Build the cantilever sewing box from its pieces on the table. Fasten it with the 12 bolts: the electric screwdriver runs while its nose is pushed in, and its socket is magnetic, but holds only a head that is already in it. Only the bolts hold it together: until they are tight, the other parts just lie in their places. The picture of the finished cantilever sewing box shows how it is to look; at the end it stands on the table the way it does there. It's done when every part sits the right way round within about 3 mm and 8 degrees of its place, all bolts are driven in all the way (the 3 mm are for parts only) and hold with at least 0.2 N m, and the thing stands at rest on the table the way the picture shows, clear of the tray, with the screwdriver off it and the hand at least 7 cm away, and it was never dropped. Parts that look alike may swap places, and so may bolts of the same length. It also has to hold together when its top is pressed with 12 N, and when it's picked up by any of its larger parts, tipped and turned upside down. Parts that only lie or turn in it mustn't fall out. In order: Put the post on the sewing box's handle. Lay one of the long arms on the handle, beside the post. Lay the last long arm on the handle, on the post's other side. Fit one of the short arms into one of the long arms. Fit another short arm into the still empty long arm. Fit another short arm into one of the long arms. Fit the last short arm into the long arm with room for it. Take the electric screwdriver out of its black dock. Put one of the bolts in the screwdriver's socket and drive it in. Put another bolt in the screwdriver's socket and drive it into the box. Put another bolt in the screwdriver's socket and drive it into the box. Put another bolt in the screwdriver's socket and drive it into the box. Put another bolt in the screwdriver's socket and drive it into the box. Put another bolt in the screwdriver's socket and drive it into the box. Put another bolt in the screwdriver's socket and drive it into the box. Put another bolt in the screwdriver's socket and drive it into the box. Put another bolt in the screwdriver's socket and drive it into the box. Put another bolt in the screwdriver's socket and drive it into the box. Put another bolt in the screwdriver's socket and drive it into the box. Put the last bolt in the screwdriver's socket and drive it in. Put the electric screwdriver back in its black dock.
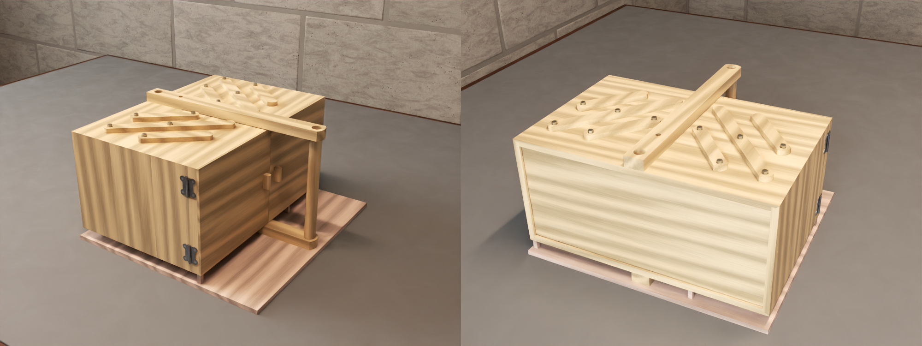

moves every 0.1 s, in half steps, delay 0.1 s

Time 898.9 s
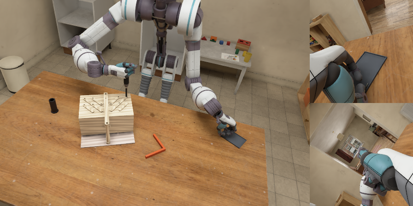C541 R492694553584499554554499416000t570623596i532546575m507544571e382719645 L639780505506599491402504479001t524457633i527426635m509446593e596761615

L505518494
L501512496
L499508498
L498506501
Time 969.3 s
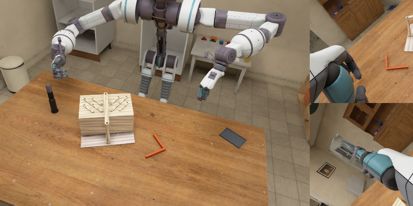C541 R407688524589499455455500411000t583618598i533600630m507605637e371700685 L585703500500600500553500585008t524462633i526421635m508446593e689630593

done
